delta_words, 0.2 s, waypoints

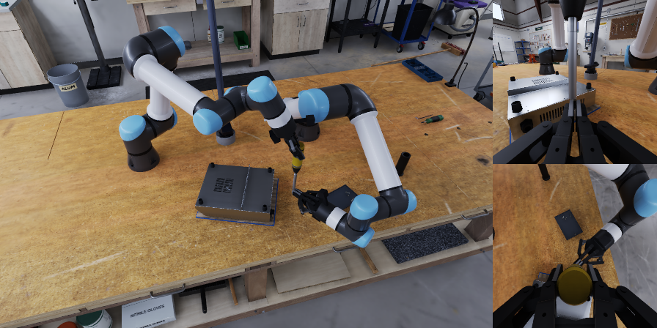R 167 682 783, 48 88 3, 5 0 -100, 36. L 185 892 769, -72 0 70, 70 0 72, 2. Camera 999, -1 69 73, 100 2 0

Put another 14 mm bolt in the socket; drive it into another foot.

R right 2 down 1 away 2 tipaway 0 close 10 L up 1 near 1 tipaway 0 close 2
